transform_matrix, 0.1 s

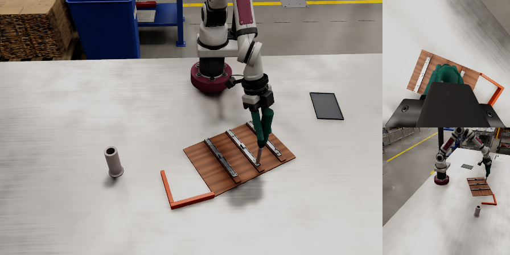R 462 110 922, 25 25 -93, 69 -73 -1, 27. Camera 1082 -115 1591, -70 2 -72, 3 100 0
matrix: 0.681 0.687 0.254 0.462 0.640 -0.726 0.251 0.110 0.357 -0.008 -0.934 0.922; gripper: 0.027

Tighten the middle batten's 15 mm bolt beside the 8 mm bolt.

matrix: 0.686 0.687 0.240 0.460 0.645 -0.727 0.236 0.109 0.336 -0.007 -0.942 0.919; gripper: 0.000
